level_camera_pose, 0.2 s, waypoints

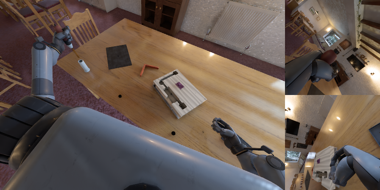R 378 527 121, -75 -1 67, 55 57 62, 0, tips 18 39 107, 24 50 109, 6 43 72, -13 41 64. L -427 343 621, 79 -4 61, 61 3 -79, 0, tips 38 -58 105, 24 -36 71, 6 -35 70, -12 -31 65. Base. Head 21 62. Camera 647, 0 88 47, 100 0 0
R595632280425499567555557562000t500500500i500500500m500500500r500500500 L393586405579496561561503421000t500500500i500500500m500500500r500500500 B500500500 E500500

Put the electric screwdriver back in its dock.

R595632280425499566554556562000m500500499 L392587406579497562562503421000t499494497i500493484m501493486r500490490 B500500501
